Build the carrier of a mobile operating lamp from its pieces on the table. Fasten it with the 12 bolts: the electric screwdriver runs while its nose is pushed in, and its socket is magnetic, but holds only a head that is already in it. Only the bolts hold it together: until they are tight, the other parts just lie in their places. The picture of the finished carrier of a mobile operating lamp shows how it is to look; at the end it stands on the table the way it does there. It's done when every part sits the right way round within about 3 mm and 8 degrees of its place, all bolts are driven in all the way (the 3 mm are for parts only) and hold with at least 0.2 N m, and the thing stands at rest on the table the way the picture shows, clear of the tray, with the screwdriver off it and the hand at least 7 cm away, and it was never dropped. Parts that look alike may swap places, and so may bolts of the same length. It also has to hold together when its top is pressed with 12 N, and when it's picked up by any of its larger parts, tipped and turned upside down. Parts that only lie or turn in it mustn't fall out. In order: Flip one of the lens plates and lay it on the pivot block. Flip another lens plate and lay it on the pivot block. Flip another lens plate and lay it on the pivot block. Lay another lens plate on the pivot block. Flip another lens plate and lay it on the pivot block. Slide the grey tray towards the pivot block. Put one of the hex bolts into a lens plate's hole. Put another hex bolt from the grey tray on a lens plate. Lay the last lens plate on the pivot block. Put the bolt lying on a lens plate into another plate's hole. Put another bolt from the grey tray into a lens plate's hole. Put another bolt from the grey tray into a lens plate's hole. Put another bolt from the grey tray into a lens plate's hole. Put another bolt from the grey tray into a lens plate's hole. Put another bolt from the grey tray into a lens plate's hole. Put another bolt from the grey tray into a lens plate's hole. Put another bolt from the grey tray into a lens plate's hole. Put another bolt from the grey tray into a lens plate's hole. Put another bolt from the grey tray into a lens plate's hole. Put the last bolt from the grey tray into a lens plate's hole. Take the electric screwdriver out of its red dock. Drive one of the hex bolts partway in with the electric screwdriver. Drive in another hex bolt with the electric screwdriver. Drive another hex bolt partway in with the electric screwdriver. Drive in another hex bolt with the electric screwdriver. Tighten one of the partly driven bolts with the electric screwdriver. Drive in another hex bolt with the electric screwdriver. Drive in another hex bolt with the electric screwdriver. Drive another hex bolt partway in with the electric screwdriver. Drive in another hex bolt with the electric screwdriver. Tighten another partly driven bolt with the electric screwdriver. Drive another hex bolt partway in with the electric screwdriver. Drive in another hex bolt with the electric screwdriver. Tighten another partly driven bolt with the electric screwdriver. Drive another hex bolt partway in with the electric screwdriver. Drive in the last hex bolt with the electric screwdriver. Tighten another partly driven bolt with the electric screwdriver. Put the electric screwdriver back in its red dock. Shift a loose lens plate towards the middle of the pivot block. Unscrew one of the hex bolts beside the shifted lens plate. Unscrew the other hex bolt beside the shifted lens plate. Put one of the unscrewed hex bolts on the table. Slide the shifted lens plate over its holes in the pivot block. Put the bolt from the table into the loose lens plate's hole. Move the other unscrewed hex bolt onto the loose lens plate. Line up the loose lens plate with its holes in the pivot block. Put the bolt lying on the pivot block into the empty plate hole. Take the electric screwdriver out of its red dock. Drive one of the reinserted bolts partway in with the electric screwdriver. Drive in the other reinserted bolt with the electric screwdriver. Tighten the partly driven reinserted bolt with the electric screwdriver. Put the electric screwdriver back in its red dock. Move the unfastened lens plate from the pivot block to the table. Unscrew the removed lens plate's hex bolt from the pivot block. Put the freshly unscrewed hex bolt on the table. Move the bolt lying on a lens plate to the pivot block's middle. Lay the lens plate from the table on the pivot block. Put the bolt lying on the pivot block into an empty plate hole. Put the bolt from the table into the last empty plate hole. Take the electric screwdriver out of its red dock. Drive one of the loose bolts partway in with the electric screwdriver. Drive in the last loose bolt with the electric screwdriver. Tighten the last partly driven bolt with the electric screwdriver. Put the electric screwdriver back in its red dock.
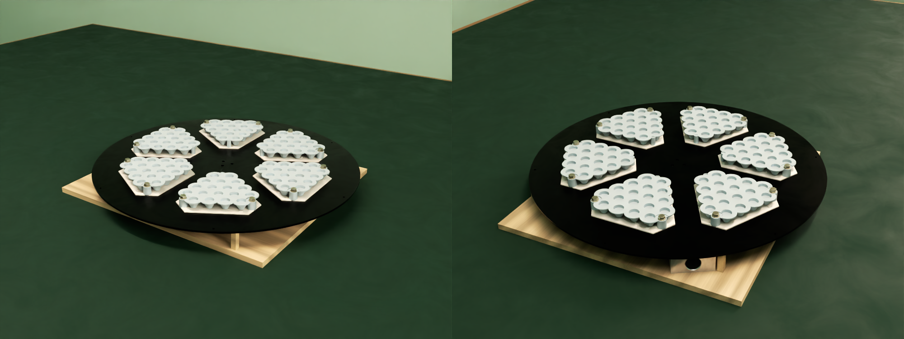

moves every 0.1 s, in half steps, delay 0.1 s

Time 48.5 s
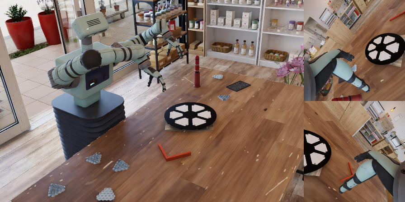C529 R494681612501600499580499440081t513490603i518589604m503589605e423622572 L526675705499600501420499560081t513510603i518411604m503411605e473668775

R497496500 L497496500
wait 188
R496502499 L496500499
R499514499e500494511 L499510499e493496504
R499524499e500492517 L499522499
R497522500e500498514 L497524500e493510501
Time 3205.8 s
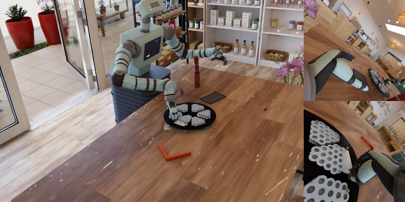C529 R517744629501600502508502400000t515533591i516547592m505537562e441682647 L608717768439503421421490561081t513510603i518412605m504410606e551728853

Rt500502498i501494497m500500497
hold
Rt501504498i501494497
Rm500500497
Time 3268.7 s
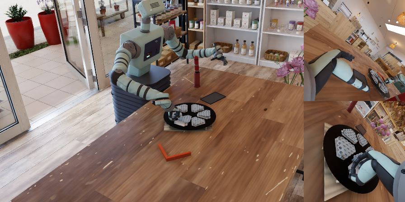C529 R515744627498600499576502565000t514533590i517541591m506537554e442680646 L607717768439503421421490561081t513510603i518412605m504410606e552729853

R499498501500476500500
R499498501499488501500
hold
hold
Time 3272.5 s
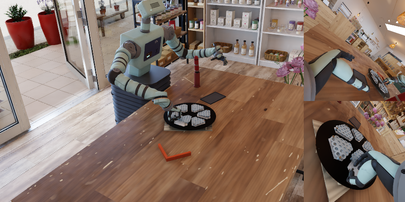C529 R515744627497600499595503530008t514525591i515554592m505536562e434675646 L607717768439503421421490561081t513510603i518412605m504410606e552729853

R497496500500572500500
R499494501499570499500
R497496503500570497500
R496496501501570499500
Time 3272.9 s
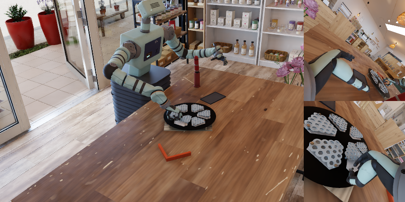C529 R516744628497600501597503476008t514525591i515554592m505536562e431668647 L608717768439503421421490561081t513510603i518412605m504410606e552729853

R497496500500570500500
R499496499497572500500
R500496500497572500500
R500496500499562499500
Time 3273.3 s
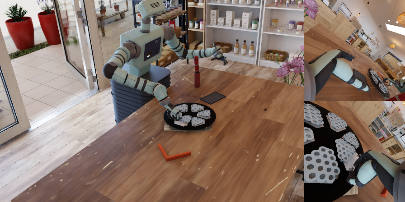C529 R516744628499600503571503429008t514525591i515554592m505536562e433670646 L607717768439503421421490561081t513510603i518412605m504410606e552729853

R500496500499548499500
R499498501499530501500
hold
hold
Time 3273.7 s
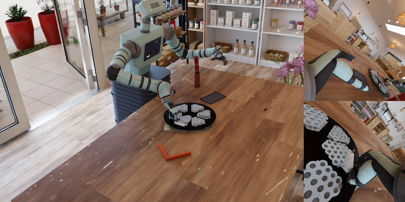C529 R517744628500600502546502411008t514525591i515554592m505536562e436672646 L608717768439503421421490561081t513510603i518412605m504410606e552729853

R497496500500500500500
hold
hold
hold
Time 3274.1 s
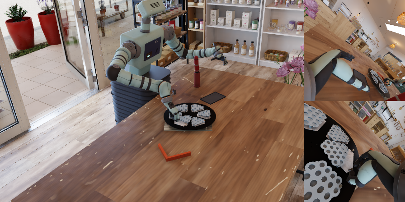C529 R517744628500600502546502411008t514525591i515554592m505536562e436672646 L608717768439503421421490561081t513510603i518412605m504410606e552729853

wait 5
Rt500503500i500496500
R500498503t500505500i500495500
Ri501495500
R500498503i501494500
Ri501495500
Rt500502500i500495500
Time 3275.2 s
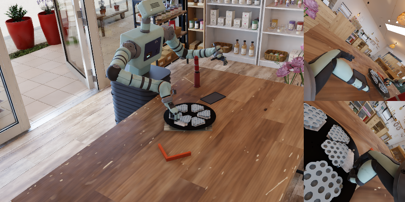C529 R517744628500600502546502411000t514529591i516548592m505536562e436672646 L608717768439503421421490561081t513510603i518412605m504410606e552729853

Rt500503500i500495499
Rt500504500i500499499
Rt500504500
Rt500505500i500500499
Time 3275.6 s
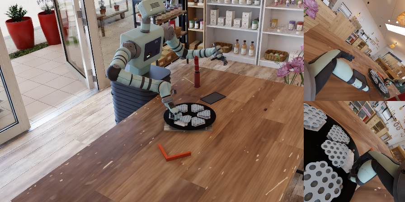C529 R517744628500600502546502411000t514532591i515546593m505536562e436672646 L608717768439503421421490561081t513510603i518412605m504410606e552729853

Rt501501498i501496498
Rt501502497i501493497m500500498
Rm500500497
Ri501494497
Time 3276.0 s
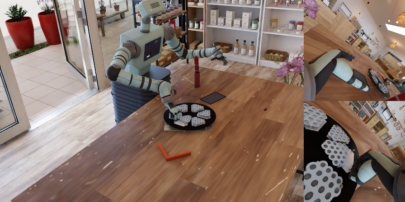C529 R517744628500600502546502411000t515532590i515546592m505536562e436672646 L608717768439503421421490561081t513510603i518412605m504410606e552729853

Rt500504498m500500497
Rm500500497
hold
R500498503m500500497
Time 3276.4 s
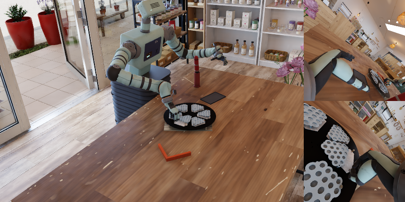C529 R517744628500600502546502411000t514532590i516546592m505536557e436672646 L607717768439503421421490561081t513510603i518412605m504410606e552729853

R500498503500498500500
R499498501500488500500m500500498
R499498501500476500500m500501498
R499496501500464500500
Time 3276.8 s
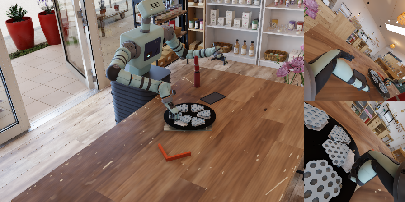C529 R517744628499600502554502416000t514532590i516546592m505537555e435672646 L607717768439503421421490561081t513510603i518412605m504410606e552729853

R499496501500456500500
R499496501500452500500
R499498501500450500500e493484501
R499498504501450499500
